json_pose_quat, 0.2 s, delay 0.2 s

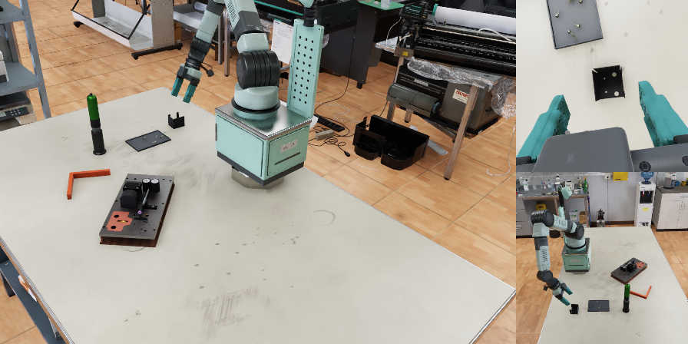R -6 -479 127, 50 2 -87, -3 -100 -4, 77. Camera 1001 1020 933, -59 -60 -54, -74 68 5
{"arm": {"position": [-0.006, -0.479, 0.127], "rotation": [0.016, -0.966, 0.018, -0.256], "gripper": 0.077}}

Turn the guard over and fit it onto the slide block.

{"arm": {"position": [-0.029, -0.478, 0.094], "rotation": [-0.012, -0.960, 0.038, -0.276], "gripper": 0.080}}
